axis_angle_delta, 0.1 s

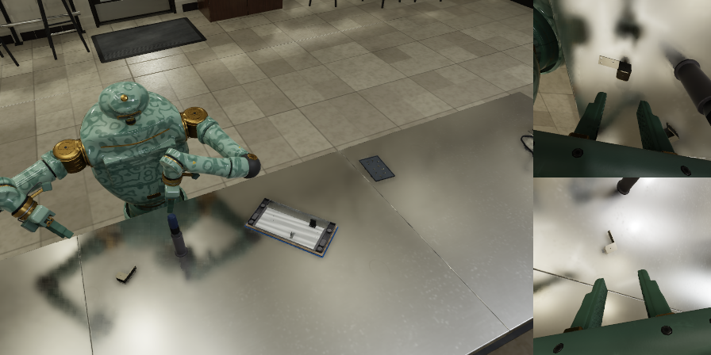R 510 -291 253, 25 49 -84, 72 48 50, 40. L 408 37 132, -6 -24 -97, 98 -19 -1, 40. Base. Camera 1469 -30 1192, -67 29 -68, 42 91 -2

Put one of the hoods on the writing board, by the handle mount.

right position: 0.0 0.1 0.0
left position: -0.3 -0.9 -1.8; rotation: -0.19 0.02 -0.98 2.5
base: 0.0 0.0 0.0
